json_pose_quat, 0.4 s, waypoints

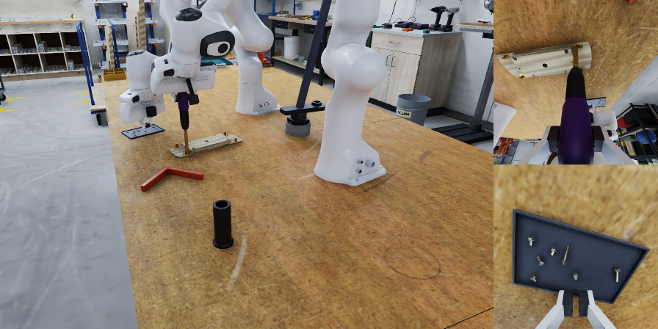R 567 -228 36, 0 0 -100, -83 -56 0, 6. L 467 55 209, 4 -43 -90, 100 8 0, 34. Camera 692 1173 509, -33 -84 -44, -93 37 0
{"right": {"position": [0.567, -0.228, 0.036], "rotation": [0.000, 0.885, -0.466, 0.001], "gripper": 0.006}, "left": {"position": [0.467, 0.055, 0.209], "rotation": [0.165, 0.660, 0.717, -0.149], "gripper": 0.034}}

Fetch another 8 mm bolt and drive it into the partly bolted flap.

{"right": {"position": [0.566, -0.227, 0.036], "rotation": [0.001, 0.885, -0.466, 0.001], "gripper": 0.008}, "left": {"gripper": 0.000}}
